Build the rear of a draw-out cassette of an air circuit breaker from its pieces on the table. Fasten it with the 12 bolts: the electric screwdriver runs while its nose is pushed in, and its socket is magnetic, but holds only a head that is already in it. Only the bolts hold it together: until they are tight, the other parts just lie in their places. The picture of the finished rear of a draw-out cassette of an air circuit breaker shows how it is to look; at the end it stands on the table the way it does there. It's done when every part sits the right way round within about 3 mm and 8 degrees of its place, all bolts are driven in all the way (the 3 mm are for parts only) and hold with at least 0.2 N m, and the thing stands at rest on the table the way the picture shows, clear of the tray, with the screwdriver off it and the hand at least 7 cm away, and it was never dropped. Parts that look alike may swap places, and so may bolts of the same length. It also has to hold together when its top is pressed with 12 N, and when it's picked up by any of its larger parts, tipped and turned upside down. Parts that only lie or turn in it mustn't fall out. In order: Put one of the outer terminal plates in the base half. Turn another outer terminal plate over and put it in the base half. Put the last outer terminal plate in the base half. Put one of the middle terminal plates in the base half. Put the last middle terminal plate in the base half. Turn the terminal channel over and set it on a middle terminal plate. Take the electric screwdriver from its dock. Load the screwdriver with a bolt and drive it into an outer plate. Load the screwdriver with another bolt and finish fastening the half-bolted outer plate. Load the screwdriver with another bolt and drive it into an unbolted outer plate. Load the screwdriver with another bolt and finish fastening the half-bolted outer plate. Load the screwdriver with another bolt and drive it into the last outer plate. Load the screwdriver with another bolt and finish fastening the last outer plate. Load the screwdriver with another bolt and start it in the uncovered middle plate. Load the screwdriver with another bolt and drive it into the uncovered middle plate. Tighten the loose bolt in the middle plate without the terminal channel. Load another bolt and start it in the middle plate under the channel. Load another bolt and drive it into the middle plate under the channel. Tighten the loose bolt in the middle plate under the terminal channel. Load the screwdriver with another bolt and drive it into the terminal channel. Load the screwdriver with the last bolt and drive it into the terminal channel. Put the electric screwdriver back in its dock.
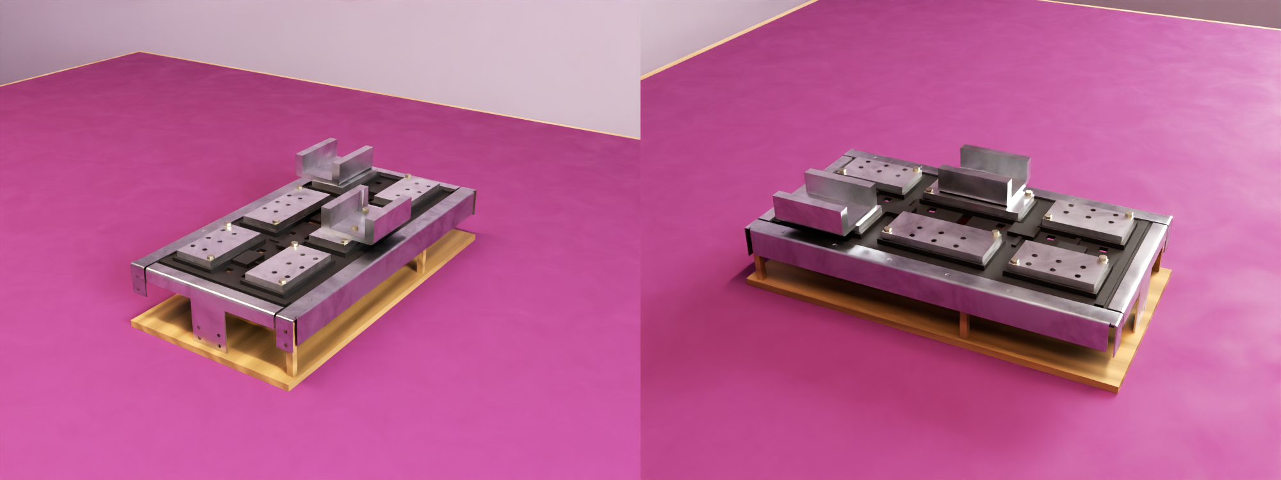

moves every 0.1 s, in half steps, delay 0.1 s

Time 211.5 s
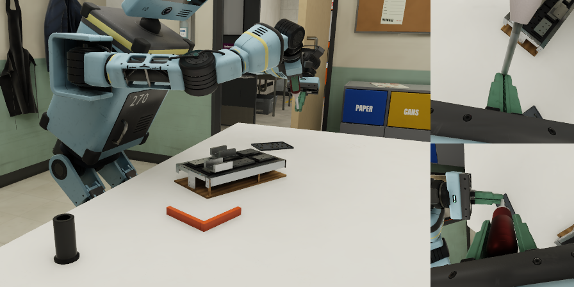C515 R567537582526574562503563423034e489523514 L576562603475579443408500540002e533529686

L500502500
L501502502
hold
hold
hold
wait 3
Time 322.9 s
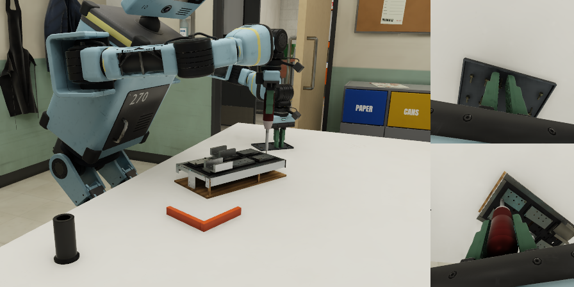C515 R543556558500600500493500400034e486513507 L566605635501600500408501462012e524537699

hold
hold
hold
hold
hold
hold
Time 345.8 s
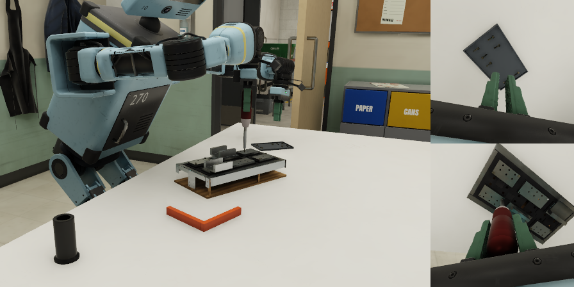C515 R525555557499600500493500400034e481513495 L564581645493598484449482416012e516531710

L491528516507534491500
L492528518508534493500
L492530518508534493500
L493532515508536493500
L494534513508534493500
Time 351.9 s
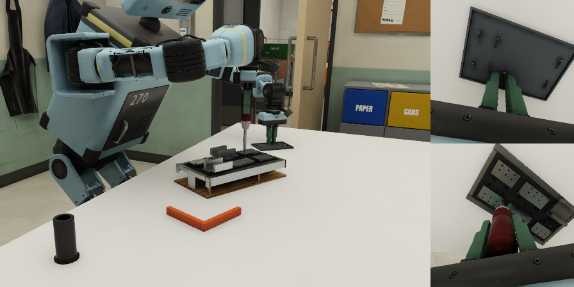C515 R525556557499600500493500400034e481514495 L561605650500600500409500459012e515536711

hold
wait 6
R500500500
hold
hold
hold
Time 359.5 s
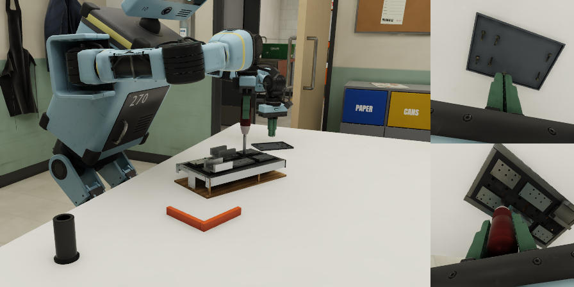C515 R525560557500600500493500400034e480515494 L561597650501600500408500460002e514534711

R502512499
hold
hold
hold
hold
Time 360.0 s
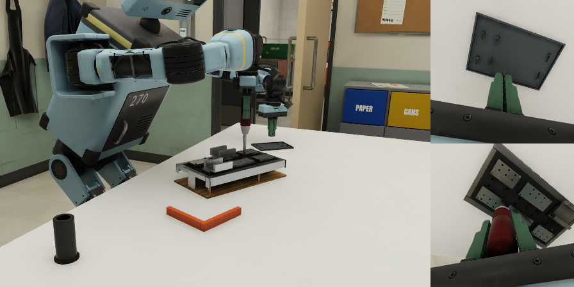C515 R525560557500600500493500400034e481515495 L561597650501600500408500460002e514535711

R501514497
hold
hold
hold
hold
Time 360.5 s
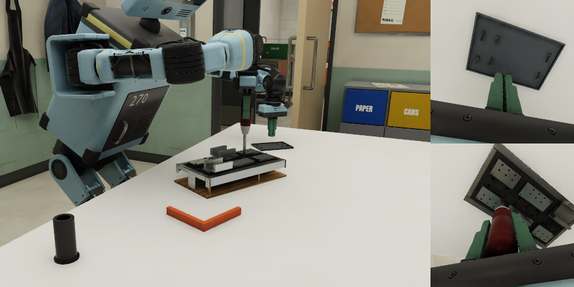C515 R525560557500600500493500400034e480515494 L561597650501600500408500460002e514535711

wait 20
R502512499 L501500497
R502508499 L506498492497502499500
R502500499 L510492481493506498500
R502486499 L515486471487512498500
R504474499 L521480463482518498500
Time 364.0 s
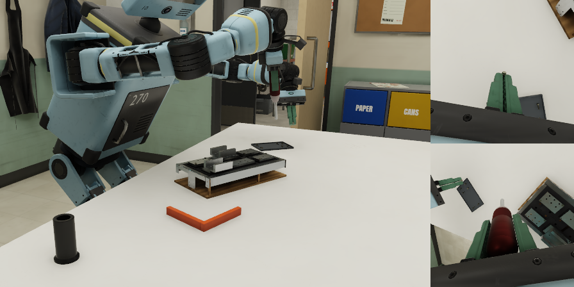C515 R550536569516590539497540409034e484512501 L576577619506586450400509503002e521536704

R571490549531502485500 L506458451476518485500
R560500549527502486500 L500458458480514486500
R545508541521500488500 L496462465486510490500
R530510532514500491500 L495470474490506495500
R517512519507500495500 L496482482
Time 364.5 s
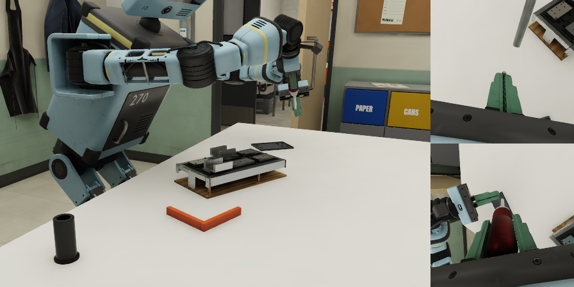C515 R566536581526576560502561421034e488518511 L577566607508575434403522514002e523537701

R507508513504500499500 L497490491497502499500
hold
L498498501
hold
hold
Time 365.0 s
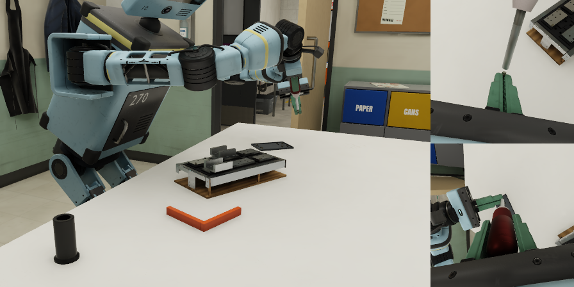C515 R567537583526574561503563422034e489520514 L577564605508574433404523514002e523537700

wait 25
L500498500
L499494496
L497490492
L497492492
L498494494
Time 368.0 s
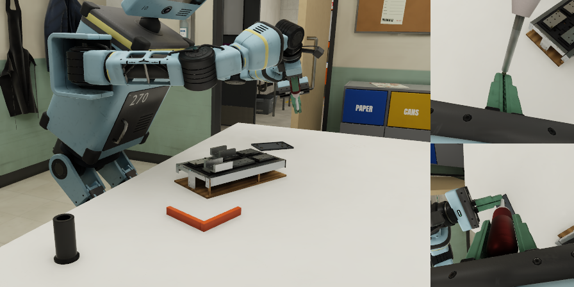C515 R567537583526574561503563422034e489520513 L576563604508574433404523514002e524537700

L499496496
L497496497
hold
hold
hold
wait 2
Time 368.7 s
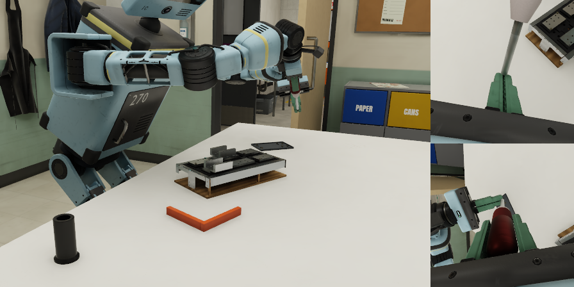C515 R567537583526574561503563422034e488520513 L576562604508574433404523514002e524537700

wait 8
L500498500
L499496496
L498492494
L497490491
L494488489
hold
hold
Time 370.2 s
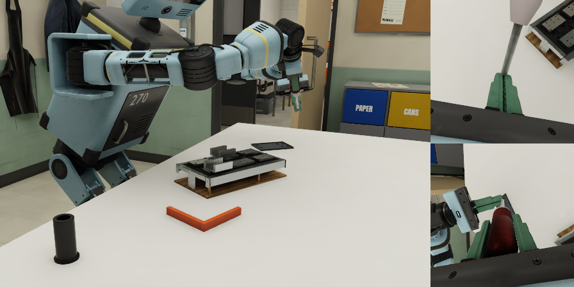C515 R567537583526575561503563422034e488519513 L576561603508574434404523514002e525537699

L499498498
L501502502
hold
L499498498
hold
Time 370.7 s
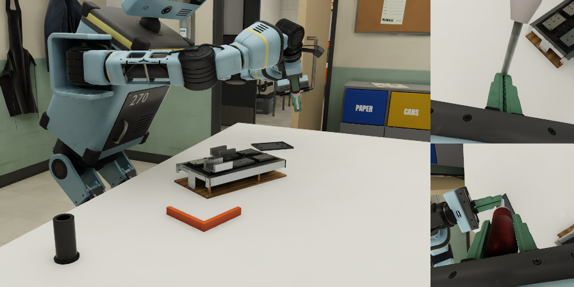C515 R567537583526575561503563422034e488519513 L576562603508574433404523514002e524537699

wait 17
L499498498500500500515
L499500496500500500510
hold
hold
hold
L499496504
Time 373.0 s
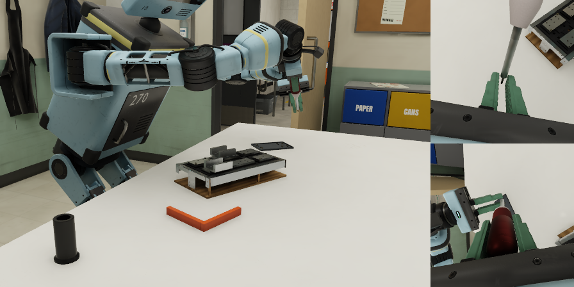C515 R567537583526574561503563422034e489520513 L576562603508574433404523514012e525537699

L500492511
R499496498 L497488520503498501500
R496492495 L496484531506496504500
R486488486494500502500 L493488547513494506500
R476484479487500505500 L492498560520490508500
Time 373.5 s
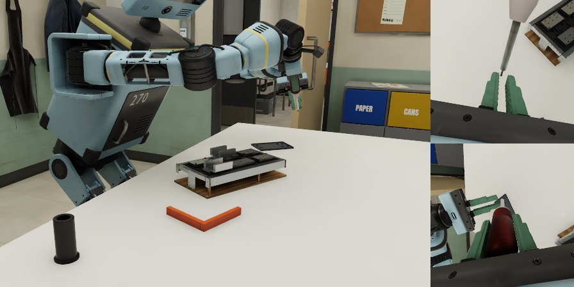C515 R567537583526574561503563422034e488519513 L575560607508576435403521513012e523535701

R459486474480500509500 L490516567525488510500
R444492475475500513500 L491534569528484513500
R436502476471500515500 L492550567530482513500
R432512482467500516500 L492558562530482513500
R430520487466500517500 L490564557530482513500e494496506
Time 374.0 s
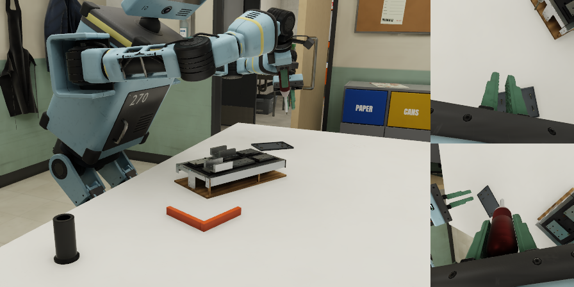C515 R555535576520587545498546411034e486513508 L573566624506589455400509504012e520532707

R428526490467500516500 L492568554531482510500
R433532490467500516500 L494568549531482508500
R439542490467500516500 L494570543532482508500
R449544495469498515500 L498568535530482506500
R463546496475500513500 L497568529527484503500
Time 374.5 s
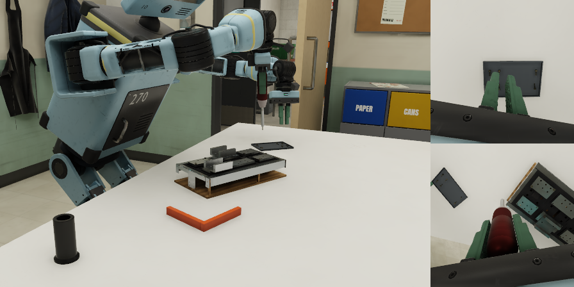C515 R537543573507599515493516401034e485508507 L570584638502598482401500488012e519533707

R476542498484500508500 L497562520522486503500
R486536497491500503500 L498552511516490503500
R493526498494500502500 L498538507509494501500
R498518501 L499524503
R499508503 L500510500
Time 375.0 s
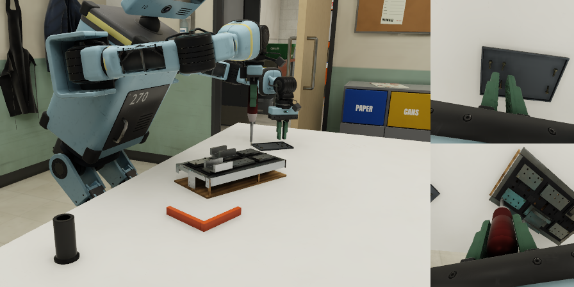C515 R531554572500600500493501400034e487510510 L570599643500600500403500476012e521538703

hold
hold
hold
hold
hold
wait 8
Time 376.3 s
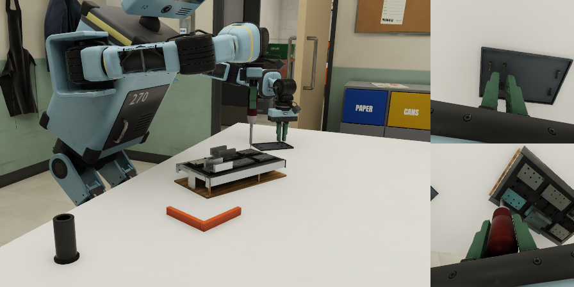C515 R531555572500600500493500400034e487511510 L570600643500600500403500476012e521538703

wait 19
L500504500
L500508500
R500502500 L499512498
R502504499 L499516498
R502504499 L499516498
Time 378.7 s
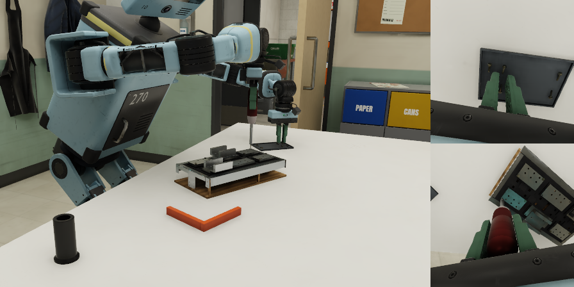C515 R531555572500600500493500400034e487511510 L570602643500600500403500476012e521539703

R500502500 L500514500
R500502500 L500510500
R500502500 L500506500
R500502500
hold
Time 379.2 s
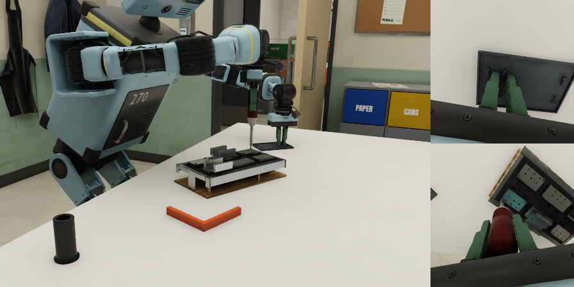C515 R532557572500600500493500400034e487511510 L570605643500600500403500476012e521540702

hold
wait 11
R500500500 L500500500500500500495
R500504500
R500508500
R500508500
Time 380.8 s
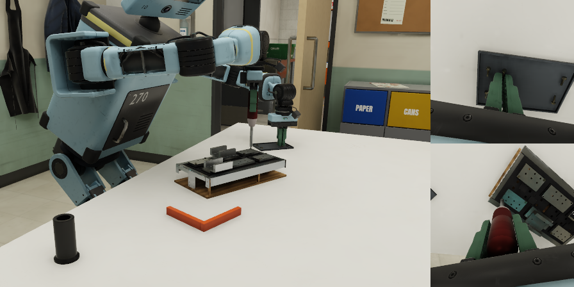C515 R532558572500600500493500400034e487512510 L570605643500600500403500476004e521540702

R500508500 L501500497
R500510500 L502500493
R500512500 L501500491
R500512500 L501502496
R500512500
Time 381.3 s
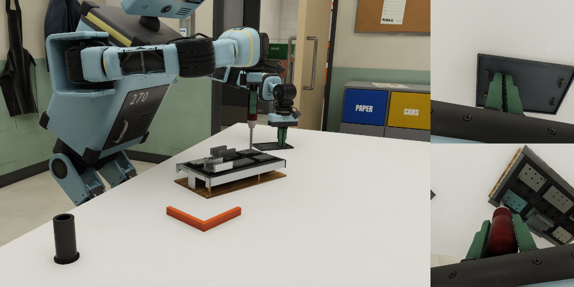C515 R532559572500600500493500400034e487513509 L570605642500600500403500476004e522540701

L500504500
L502506499500500500495
hold
L500502500
hold
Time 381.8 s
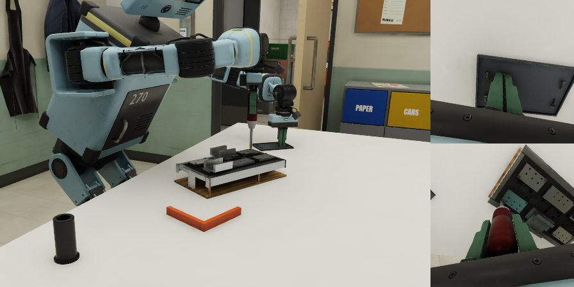C515 R531559572500600500493500400034e487513509 L570606642500600500403500476002e522541701

hold
hold
hold
hold
hold
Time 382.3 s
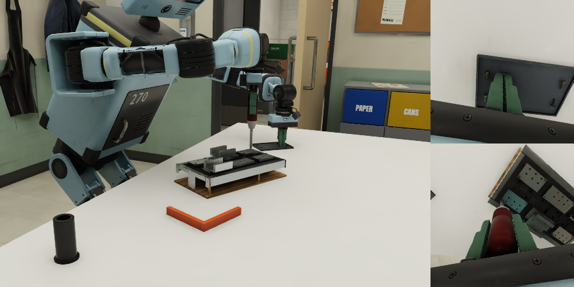C515 R531559572500600500493500400034e487513509 L570606642500600500403500476002e522541701

hold
hold
hold
hold
hold
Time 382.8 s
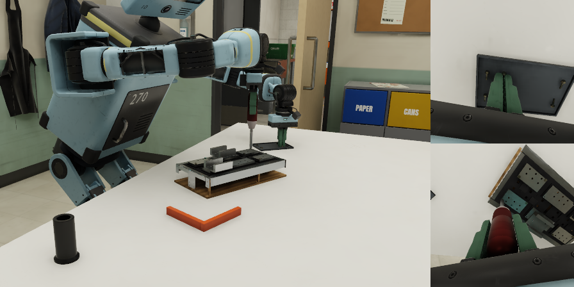C515 R531559572500600500493500400034e487513509 L570606642500600500403500476002e522541701

hold
hold
hold
hold
hold
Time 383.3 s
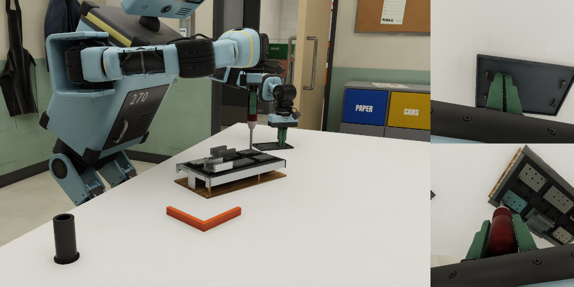C515 R531559572500600500493500400034e487513509 L570606642500600500403500476002e522541701

hold
hold
hold
L502500499
L502496499
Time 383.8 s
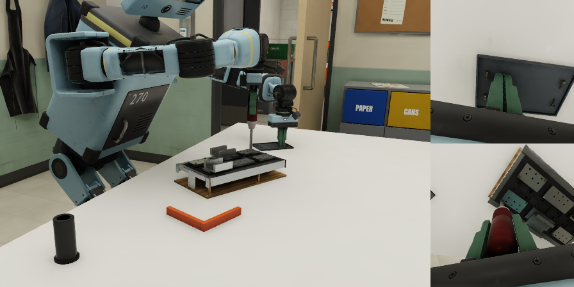C515 R531559572500600500493500400034e487513509 L570606642500600500403500476002e522541701

R500508500 L502488499
L502478499
R502510499 L500474500
L499472498
L499474498
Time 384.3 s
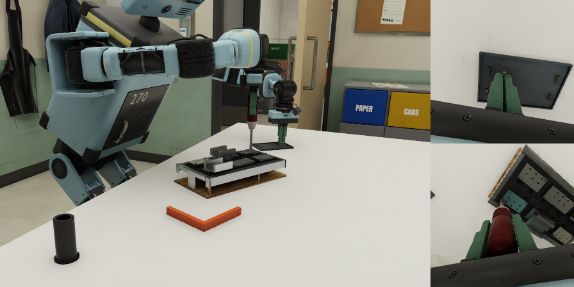C515 R532560572500600500493500400034e487513509 L570601642500600500403500476002e522539701

R499508498 L500482500
L502490499
L502496499
R502508499
hold
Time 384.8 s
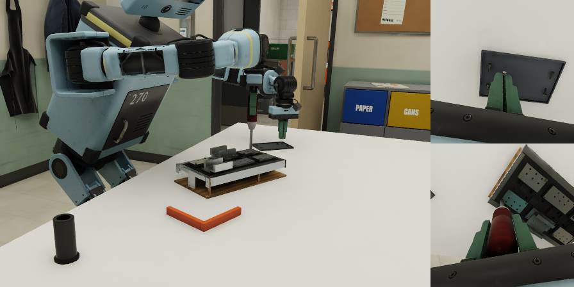C515 R531560572500600501493501400034e487513509 L570598641500600500403500476002e522538702

hold
R500510500
hold
hold
hold
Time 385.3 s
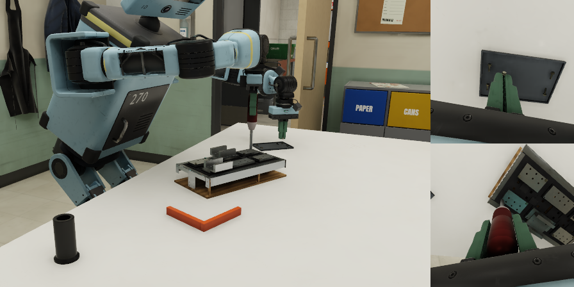C515 R532560572500600500493500400034e487514509 L570598641500600500403500476002e522538702

hold
hold
hold
R499510498
hold
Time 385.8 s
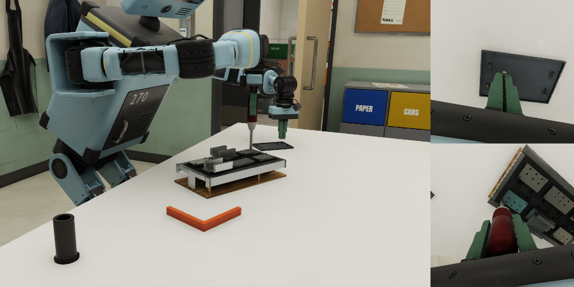C515 R532560572500600500493500400034e487514509 L570598641500600500403500476002e522538702

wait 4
R500510500
hold
hold
hold
R499512498
hold
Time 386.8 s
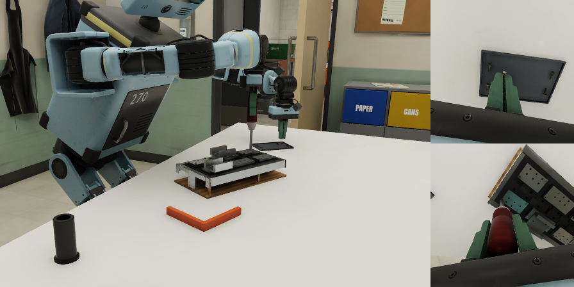C515 R531560572500600500493500400034e487514509 L570598641500600500403500476002e522538702

hold
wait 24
R500508500 L501498497498502501500
R500504500 L504494492496504501500
R500494500 L507488485492508503500e507492495
R499480498 L510480475487514505500
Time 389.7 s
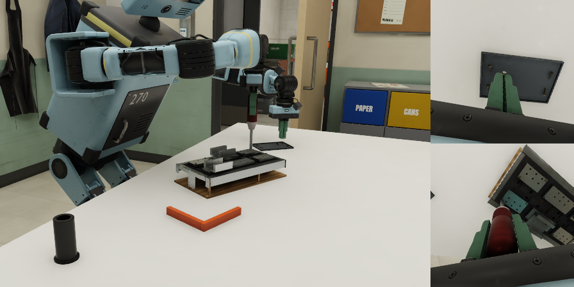C515 R531560572500600500493500400034e487513509 L570597640499600498402499479002e522538702

R502466499502500499500 L512472468481518507500
R507448502506500498500 L513466459477522508500
R516448503513500495500 L515464454477522506500
R527450503520500491500 L515464454477522506500
R541452502526500489500 L514464455474524505500
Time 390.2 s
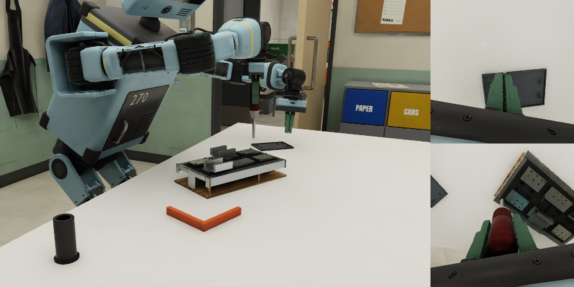C515 R534549573503600507493508401034e486510509 L574588630492598480400491498002e525537698

R553454506531500485500 L512462455473524503500
R563456509533500484500 L510460456473522503500
R567460508533500484500 L510460456473522503500
R568466512533500484500 L507458455473522501500
R569474516534500483500 L503458454470520500500
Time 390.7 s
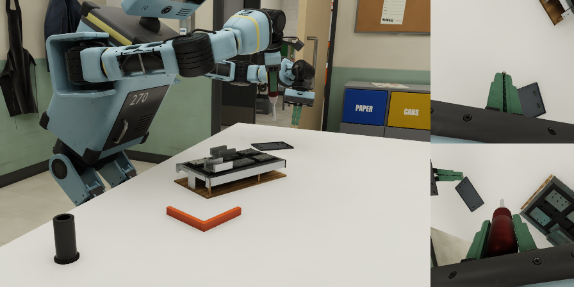C515 R550538575515592536496537407034e486511507 L578578618482590459403491522002e529537692

R566484519533500484500 L500460458472518499500
R559494523529500485500 L497460461476518498500
R548502527526500489500 L494462466480514499500
R535508526518500491500 L492472473487510500500
R522510520511500494500 L493480481494504500500
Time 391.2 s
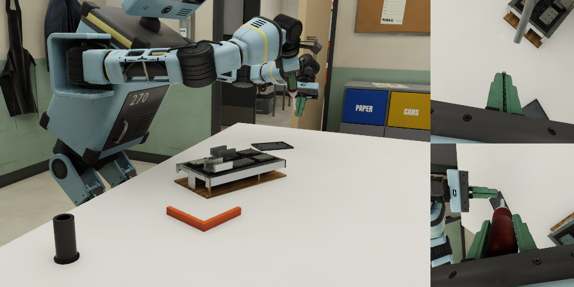C515 R565536581525577559502560420034e488517511 L577567607476579444408499538002e531538687

R509508514505500496500 L496488489496502499500
R502504506 L498494494
L499498498500500500500
L500498500
hold
